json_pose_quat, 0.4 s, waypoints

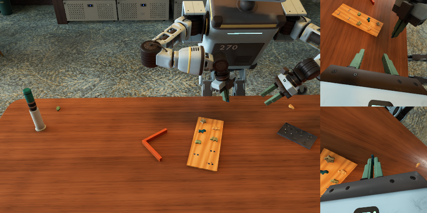R 383 -102 89, 0 27 -96, -65 73 21, 6. L 480 46 156, 0 -70 -71, -100 2 -1, 52. Base. Camera 1445 -440 893, -78 1 -63, 2 100 0
{"right": {"position": [0.383, -0.102, 0.089], "rotation": [0.045, -0.344, 0.929, 0.127], "gripper": 0.006}, "left": {"position": [0.480, 0.046, 0.156], "rotation": [0.265, 0.647, -0.661, 0.270], "gripper": 0.052}, "base": [0.000, 0.000, 0.000]}

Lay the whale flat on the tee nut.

{"right": {"position": [0.436, -0.065, 0.120], "rotation": [0.043, -0.155, 0.950, 0.268], "gripper": 0.000}, "left": {"position": [0.480, 0.024, 0.135], "rotation": [0.264, 0.646, -0.661, 0.275]}}
